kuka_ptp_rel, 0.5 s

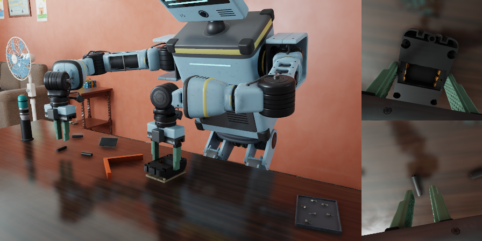R joints 111 66 -88 94 -94 83 -159, 516 -429 54, 0 0 -100, -12 99 0, 26. L joints 109 18 -89 97 -100 87 -106, 480 26 40, -1 -2 -100, 8 100 -2, 74. Torso joints 354. Base. Camera 1237 604 414, -80 -55 -25, -57 82 -1

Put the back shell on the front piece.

R: PTP_REL {A1 -0.02, A2 -0.01, A3 -0.01, A4 -0.07, A5 0.01, A6 -0.03, A7 -0.06}
L: PTP_REL {A1 0.19, A2 -0.79, A3 -0.31, A4 -1.03, A5 -0.11, A6 0.43, A7 -0.15}
L: GRIP(64.0)
